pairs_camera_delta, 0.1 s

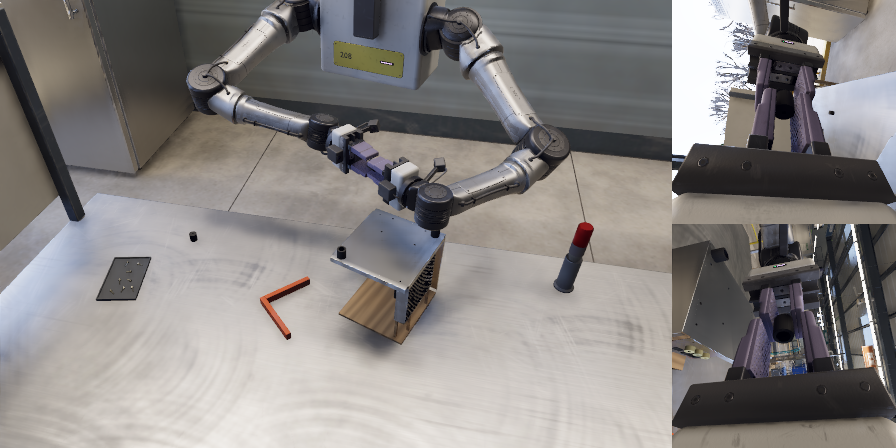R 73 -137 1195, 62 50 -61, 0 -77 -64, 33. L 91 -123 1178, -61 -51 61, 1 76 65, 19. Base. Camera 960, -1 -77 -64

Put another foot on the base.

R: position x=+0 y=+0 z=+0 rotation rx=+0.1 ry=+0.0 rz=+0.0 grip=-33 | L: rotation rx=+0.0 ry=+0.0 rz=+0.0 grip=-19 | base forward=+0 left=+0 turn_left=+0.0
